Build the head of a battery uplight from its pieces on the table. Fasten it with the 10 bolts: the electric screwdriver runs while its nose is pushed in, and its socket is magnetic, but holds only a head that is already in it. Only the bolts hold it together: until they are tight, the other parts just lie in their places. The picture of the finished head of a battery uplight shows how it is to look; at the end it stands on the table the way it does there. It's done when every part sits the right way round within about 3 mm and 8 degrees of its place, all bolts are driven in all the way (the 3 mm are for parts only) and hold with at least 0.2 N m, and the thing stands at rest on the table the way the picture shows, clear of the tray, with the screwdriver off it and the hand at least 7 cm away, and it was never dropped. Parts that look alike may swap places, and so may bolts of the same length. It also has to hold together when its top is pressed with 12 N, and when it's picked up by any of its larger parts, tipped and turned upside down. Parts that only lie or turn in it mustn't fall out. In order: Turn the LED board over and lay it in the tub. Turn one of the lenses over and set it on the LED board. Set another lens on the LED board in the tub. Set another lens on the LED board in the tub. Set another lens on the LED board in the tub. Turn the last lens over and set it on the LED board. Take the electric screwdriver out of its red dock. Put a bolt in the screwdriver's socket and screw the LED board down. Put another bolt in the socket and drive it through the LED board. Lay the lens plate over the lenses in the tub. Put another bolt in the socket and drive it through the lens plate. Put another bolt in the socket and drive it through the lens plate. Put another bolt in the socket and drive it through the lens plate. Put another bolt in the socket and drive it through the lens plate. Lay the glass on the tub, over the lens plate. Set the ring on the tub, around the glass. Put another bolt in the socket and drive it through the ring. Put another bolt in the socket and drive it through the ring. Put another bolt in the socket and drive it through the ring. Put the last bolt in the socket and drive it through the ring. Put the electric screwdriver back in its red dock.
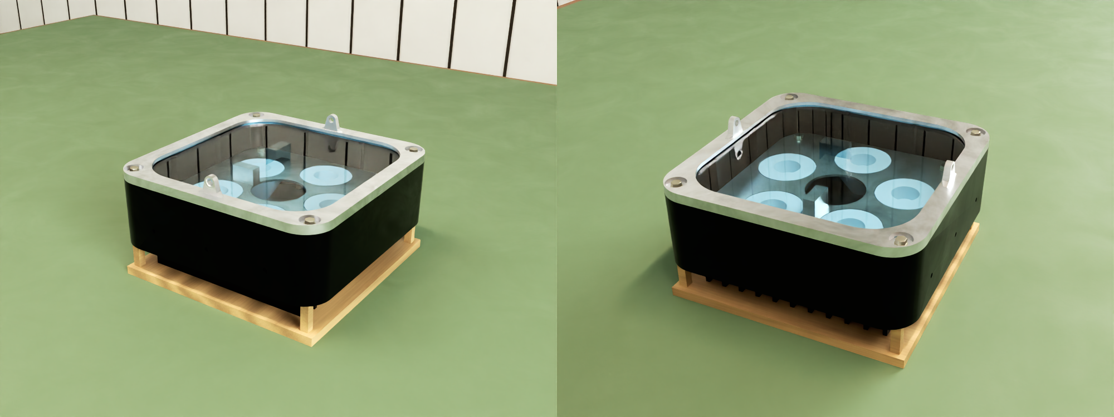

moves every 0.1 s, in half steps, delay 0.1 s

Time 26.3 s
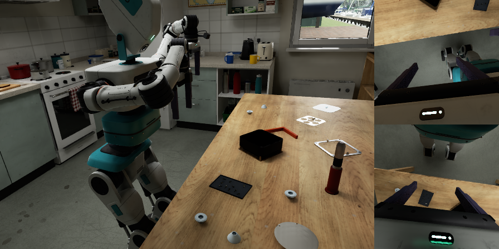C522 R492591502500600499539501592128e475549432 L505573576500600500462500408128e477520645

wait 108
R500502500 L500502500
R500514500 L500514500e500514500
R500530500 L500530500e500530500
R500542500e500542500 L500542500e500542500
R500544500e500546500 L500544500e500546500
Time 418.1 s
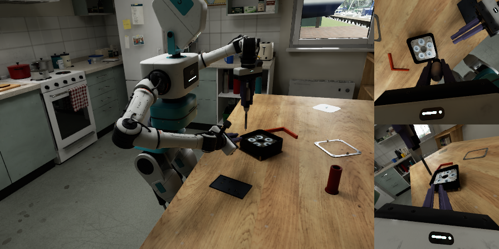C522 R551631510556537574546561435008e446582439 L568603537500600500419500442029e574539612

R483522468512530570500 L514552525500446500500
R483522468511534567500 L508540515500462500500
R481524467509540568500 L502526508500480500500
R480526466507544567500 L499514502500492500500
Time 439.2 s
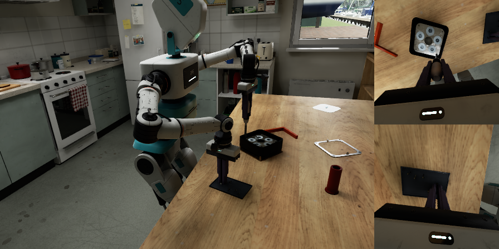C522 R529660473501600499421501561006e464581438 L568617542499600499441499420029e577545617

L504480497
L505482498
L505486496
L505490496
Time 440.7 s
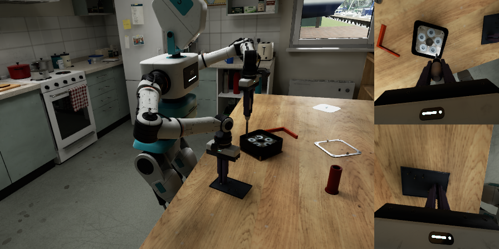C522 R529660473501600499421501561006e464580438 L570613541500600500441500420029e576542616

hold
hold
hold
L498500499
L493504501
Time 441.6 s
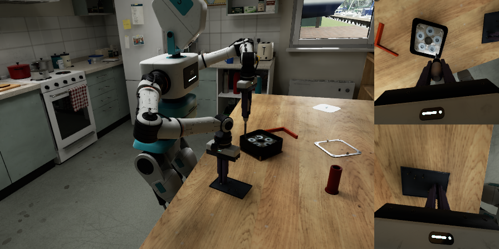C522 R529660473501600499421501561006e464580438 L568615541500600500441500420029e576543616

L501508498
L500512500
L500514500
L502514501
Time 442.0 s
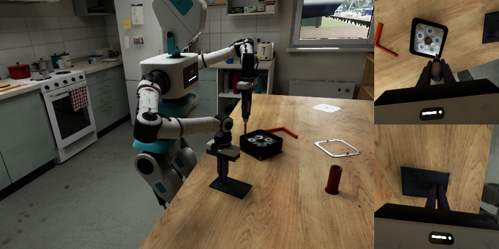C522 R529660473501600499421502561006e464580438 L568616541500600500441500420029e576544616

L502514501
L502514501
L502514501
hold
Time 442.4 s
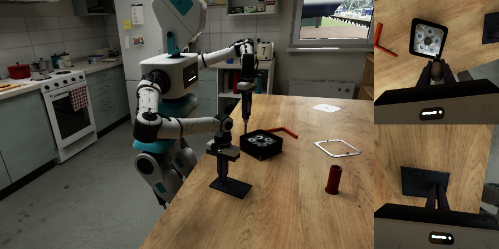C522 R529660473501600499421502561006e464580438 L568617541500600499441499419029e577544616

hold
hold
hold
L501514503
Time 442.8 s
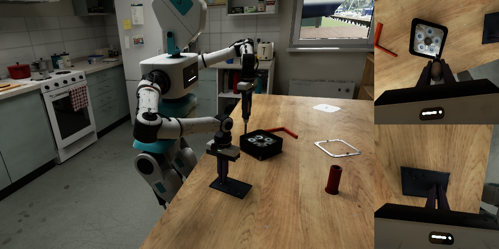C522 R529660473501600499421502561006e464580438 L568617541500600499441499419029e577544616

hold
hold
hold
hold
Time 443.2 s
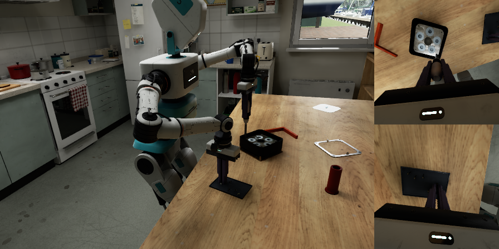C522 R529660473501600499421502561006e464580438 L568617541500600499441499419029e577544616

hold
hold
hold
hold
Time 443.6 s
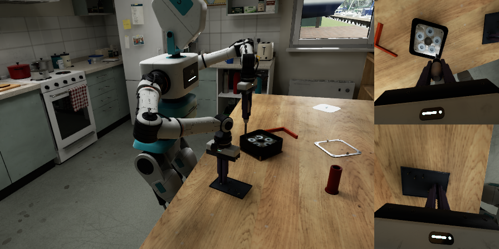C522 R529660473501600499421502561006e464580438 L568617541500600499441499419029e577544616

hold
hold
hold
L498510504
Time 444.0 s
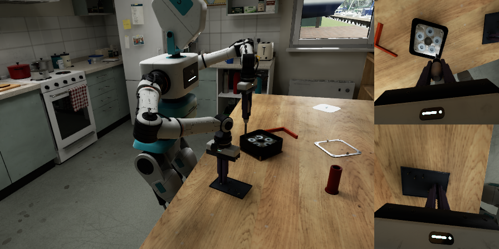C522 R529660473501600499421502561006e464580438 L568617541500600499441499419029e577544616

L498504504
L501500503
L502498501
L502502501
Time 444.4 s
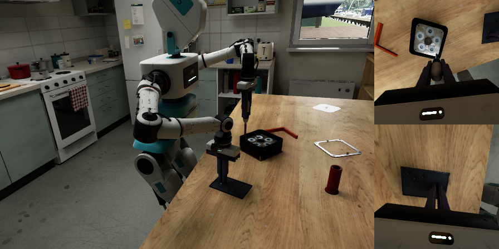C522 R529660473501600499421501561006e464580438 L568616541500600499441499420029e577544616

hold
L502508501
L502510501
hold
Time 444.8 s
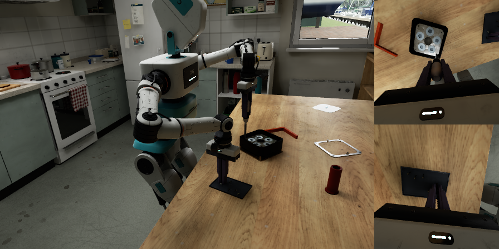C522 R529660473501600499421501561006e464580438 L568616541500600499441499420029e577544616

L501508503
L501508503
L502508501
hold
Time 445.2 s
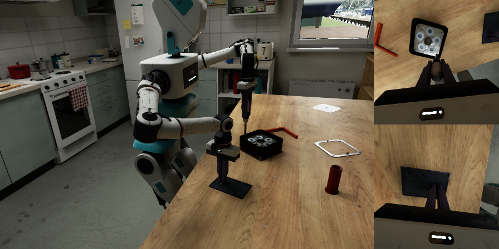C522 R529660473501600499421502561006e464580438 L568616541500600499441499419029e577544617

L504510502
L502510505
hold
hold
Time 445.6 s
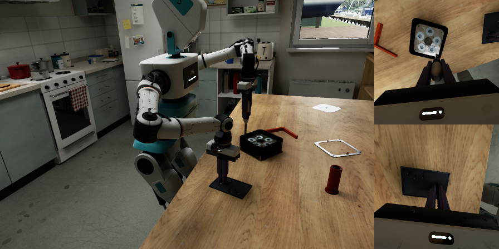C522 R529660473501600499421502561006e464580438 L568616541500600499441499420029e577544617

L503510504
hold
L501512503
hold
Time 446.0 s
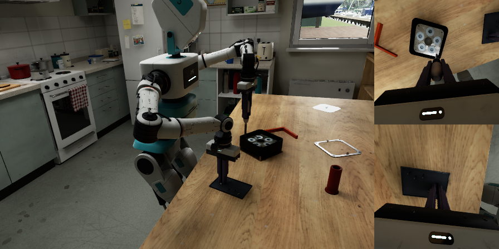C522 R529660473501600499421502561006e464580438 L568617541500600498441499420029e577544617

hold
L501510503
hold
hold
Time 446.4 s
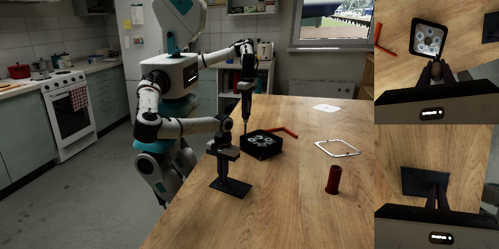C522 R529660473501600499421502561006e464580438 L568617541499600499441498420029e577545617

hold
hold
hold
hold
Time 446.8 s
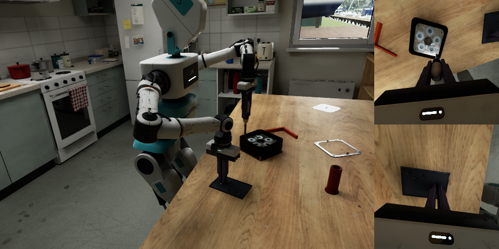C522 R529660473501600499421502561006e464580438 L568617541499600499441499420029e577545617

hold
hold
hold
hold
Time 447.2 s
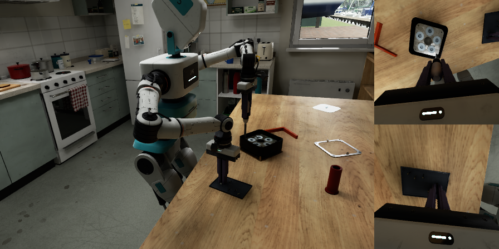C522 R529660473501600499421502561006e464580438 L568617541499600499441499420029e577545617

hold
L504506502
L504500500
L504500500
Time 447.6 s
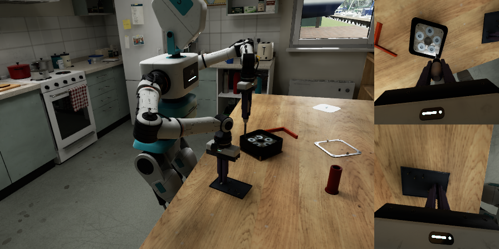C522 R529660473501600499421502561006e464580438 L568616541499600499441499420029e577544617

L502502501
hold
L501508503
L501510503
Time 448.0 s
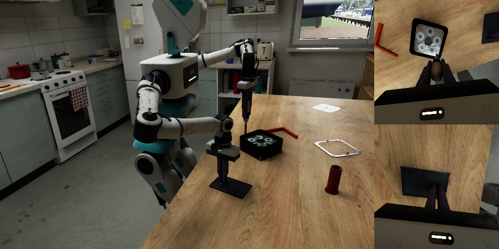C522 R529660473501600499421501561006e464580438 L568616541500600499441499420029e577544617

L501510503
L501510503
L499510502
hold
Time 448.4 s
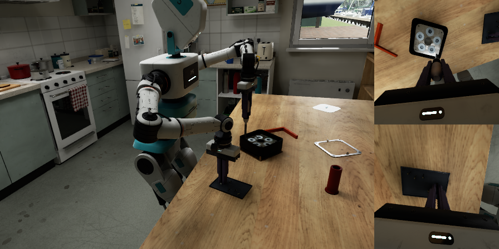C522 R529660473501600499421502561006e464580438 L568616541500600499441499420029e577544617

L504510502
hold
L502510505
hold
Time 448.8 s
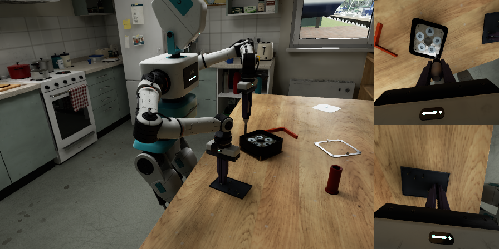C522 R529660473501600499421502561006e464580438 L568617541499600499441499420029e577545617

L503512506
hold
hold
L501508498
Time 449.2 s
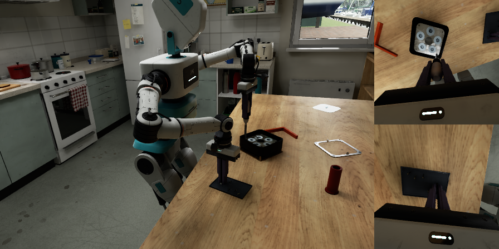C522 R529660473501600499421501561006e464580438 L568618542499600499441499420029e577545617

hold
hold
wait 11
L501506498
hold
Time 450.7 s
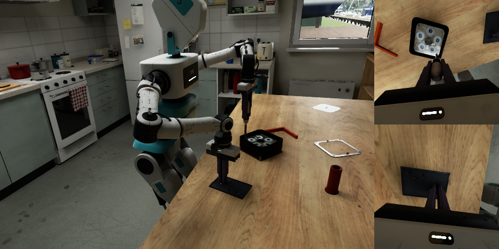C522 R529660473501600499421501561006e464580438 L568618542500600500441500420029e577545616

L500508496
hold
hold
L499506497
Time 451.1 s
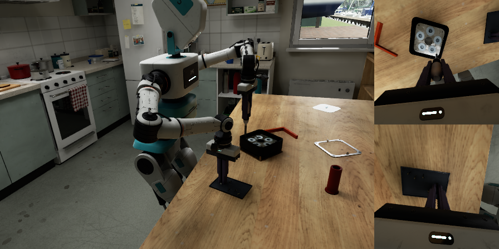C522 R529660473501600499421502561006e464580438 L568618541500600501441500419029e577545616

L500508496
L502508496
hold
L500506500
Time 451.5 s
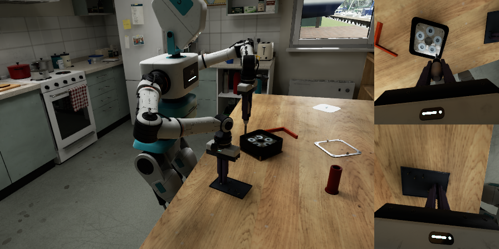C522 R529660473501600499421502561006e464580438 L568618541500600501441500419029e577545615

hold
L501508498
hold
hold
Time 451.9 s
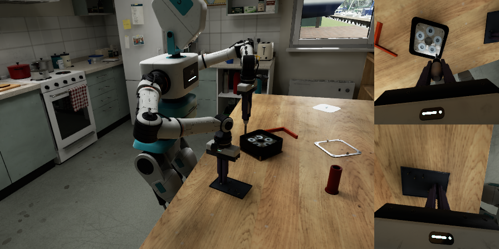C522 R529660473501600499421502561006e464580438 L568618541500600500441500419029e577545616

hold
hold
hold
hold
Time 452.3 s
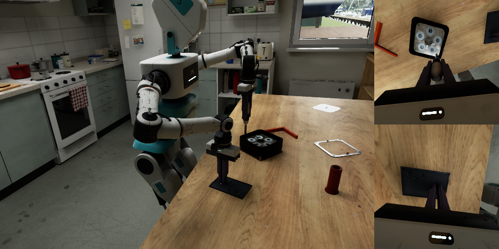C522 R529660473501600499421502561006e464580438 L568618541500600500441500419029e577545616

hold
hold
hold
hold
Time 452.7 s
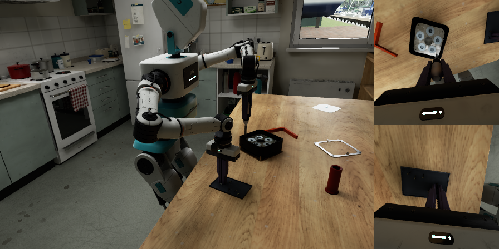C522 R529660473501600499421502561006e464580438 L568618541500600500441500419029e577545616

hold
hold
L501508498
L500510500
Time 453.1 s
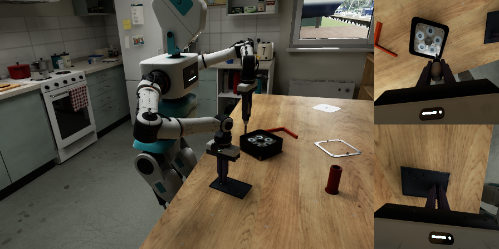C522 R529660473501600499421502561006e464580438 L568619541500600500441500419029e577546616

L500510500e500498504
hold
L500508500
hold
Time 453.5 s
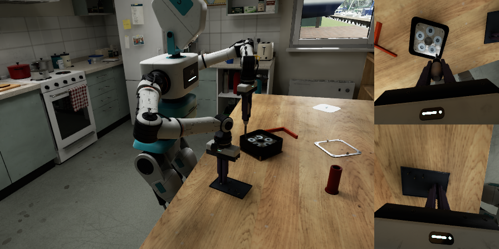C522 R529660473501600499421502561006e464580438 L568619542500600500441500419029e577545616

hold
hold
hold
hold
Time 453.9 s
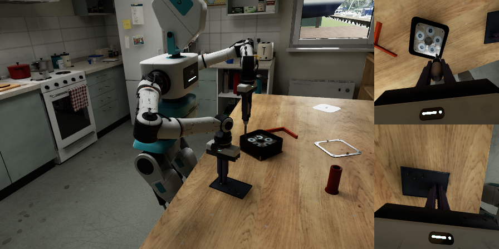C522 R529660473501600499421502561006e464580438 L568619542500600500441500419029e577545616

hold
hold
hold
hold
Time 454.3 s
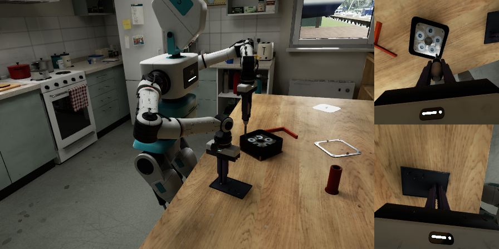C522 R529660473501600499421502561006e464580438 L568619542500600500442500419029e577545616

hold
hold
hold
hold
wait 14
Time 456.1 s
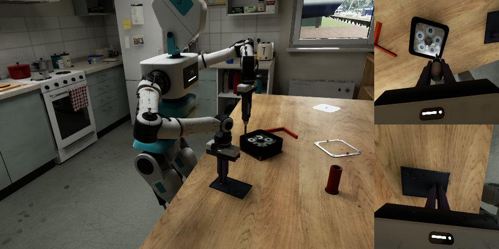C522 R529660473501600499421502561006e464580438 L568619542500600500441500419029e577545616

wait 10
R501504498500500500494
L501504498
R500502500 L501500498
R500498500 L501496498
R502490501500498500500 L501488498
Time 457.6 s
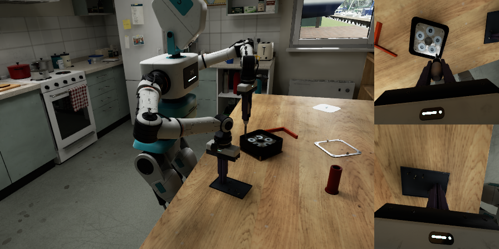C522 R529660473501600499421501561002e464580438 L568618541500600500441500420029e577545616

R504478505504490497500 L501476498
R508470511506480494500 L499458497
R512468520510464490500 L499450497
R517470527514450483500 L498448495
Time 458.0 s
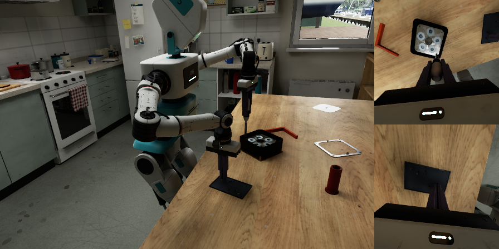C522 R530654475505600504412503548002e462578437 L568611541500600500441500420029e576542616

R520474534518438475500e472482496 L496450491
R521478541518430471500 L494458486e488476484
R523476542515428467500 L493466480
R524474540511428463500 L492472477
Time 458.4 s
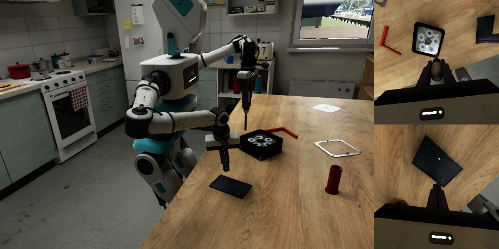C522 R535649483519596522402519500002e456575437 L567602538500600500441500420029e573537613

R523474542508428459500 L490478476
R523474542508430456500 L491476475
R523474542506432451500 L491476475
R523474542503436447500 L492476477
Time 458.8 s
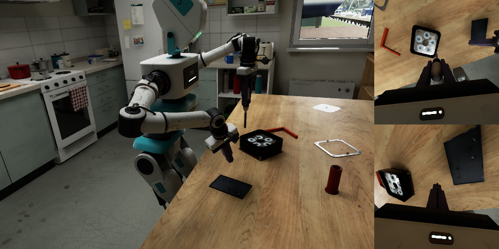C522 R540643492532585541426550454002e451575437 L565597533500600500441500420029e571535608

R521472541500438445500 L492476477
R522472539496440444500 L490476476
R524472540494444440500 L492478477
R524472540494448435500 L492478477
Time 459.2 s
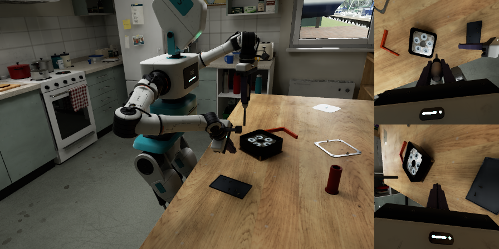C522 R545638500544570557480569431002e448575437 L563592528500600500441500420029e569533602

R522472539490450433500 L490476476
R521472536489454433500 L492476477
R521472536488458430500 L492476477
R520472538485462426500 L492478477
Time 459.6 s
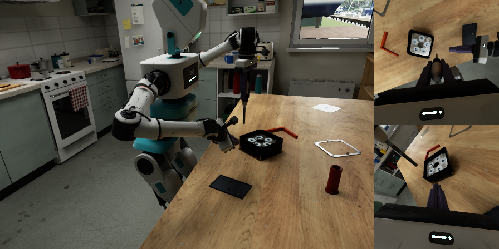C522 R550632508552550569539558429002e447579438 L561587522500600500441500420029e566531597

R520470538483466425500 L493482480
R519470535484470428500 L493486483e486490483
R517474532485476435500 L494492486
R514480525488484446500 L497498489
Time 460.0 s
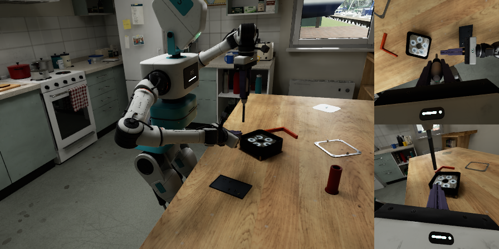C522 R555626516557529577576519437002e448587440 L560584519500600500441500420029e563530593

R509486516491490461500 L498500495
R503490511494494477500 L499502497
hold
hold
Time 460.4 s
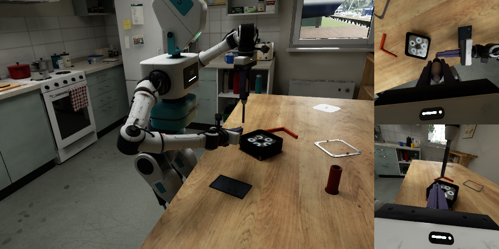C522 R556623518558521579581501441002e448592441 L559584518500600500441500420029e562530592

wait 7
R502500501
hold
R500500500 L496504503
L493512505
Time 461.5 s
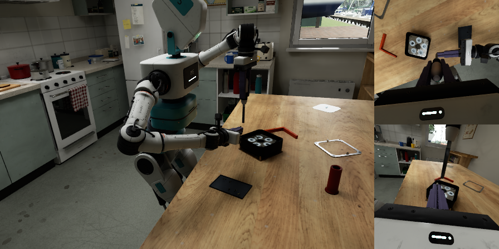C522 R556623518558521579581501441002e448592441 L559584518500600500441500420029e563530592

L490518506
L489520508
L492516507
L495508504
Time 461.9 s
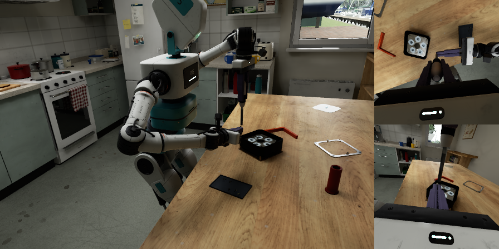C522 R556623518558521579581501441002e448592441 L557589519500600500441500420029e564531594

L497504501
L500504500
L500504500500520500500
L500504500500554500500e503508499
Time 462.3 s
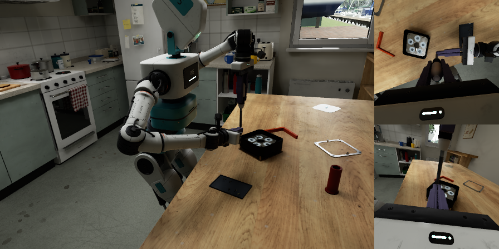C522 R556624518558522579581501441002e448592441 L557590519500600500439500421029e565532594

L500502500502574501500
R500496500501500498500 L500502500502580501500
L501502503500582500500e509512500
L501504503500582500500
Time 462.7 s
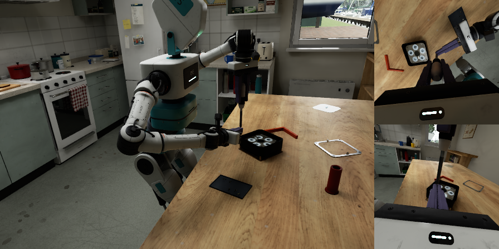C522 R556624518558522579581501441001e448592441 L557590519500600500406499465029e566535593

L501504503500582500500
L500502500501582498500
R500498500 L500504500501564498500e500506496
L500508500501530498500
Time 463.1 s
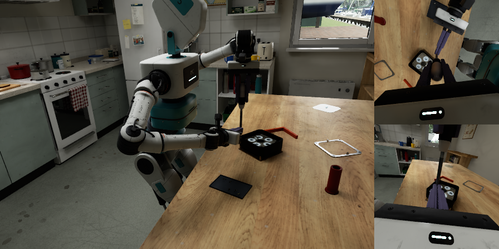C522 R556624518558521579581501441001e448592441 L556590519500600499403500525029e567538593

R499496502504498497500 L500510500
R501496503508498493500 L502510501
R501496503512500491500 L502510501
R501494503513500489500
